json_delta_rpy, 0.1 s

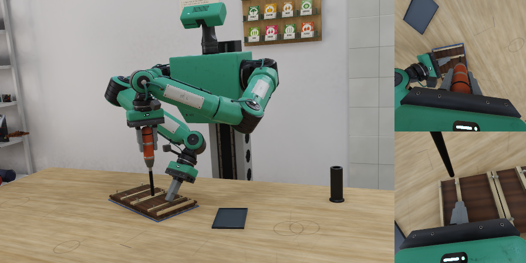R 628 65 40, 56 -26 -79, -41 -91 1, 0. L 693 41 231, 0 0 -100, 70 -71 0, 34. Base. Camera 1798 759 528, -88 -43 -19, -42 90 -8

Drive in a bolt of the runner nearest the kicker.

{"left": {"grip": 0.00}}
